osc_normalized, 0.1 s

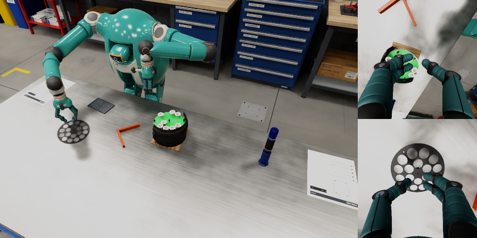R 561 -93 93, 0 0 -100, -64 77 0, 24, tips 0 -21 146, 12 20 147, -12 20 147. L 336 300 252, 0 0 -100, -95 -31 0, 18, tips 0 18 145, 12 -17 146, -12 -17 146. Base. Camera 1238 871 1007, -68 -31 -67, -41 91 -1

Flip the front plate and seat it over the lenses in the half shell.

[0.001, -0.018, -0.012, 0.038, 0.014, -0.025, 0.61, 0.000, 0.000, 0.000, 0.000, 0.000, 0.000, 0.000, 0.000, 0.000, 0.000, 0.000, 0.000, 0.000, 0.000, 0.000, 0.73, 0.000, 0.000, 0.000, 0.000, 0.000, 0.000, 0.000, 0.000, 0.000, 0.000, 0.000, 0.000]
